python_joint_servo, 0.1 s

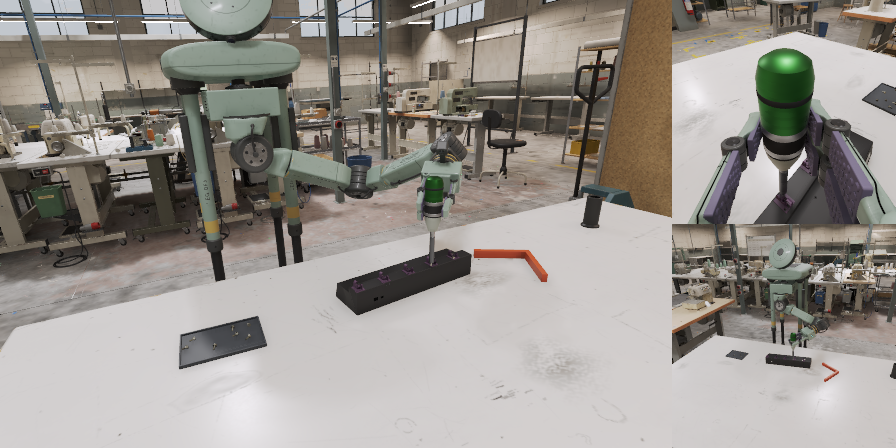R joints -90 66 63 91 60 70 53, 744 263 185, 67 -67 -32, -71 -71 1, 37. Torso joints 605. Base. Camera 1355 -198 429, -87 35 -34, 39 92 -6
arm.servo_j([-1.571, 1.145, 1.107, 1.587, 1.044, 1.215, 0.924])
arm.gripper.move(0.037)
torso.move(0.605)
base.move(0.000, 0.000, 0.000)

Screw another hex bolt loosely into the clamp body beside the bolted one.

arm.servo_j([-1.559, 1.123, 1.078, 1.588, 1.070, 1.233, 0.910])
arm.gripper.move(0.020)
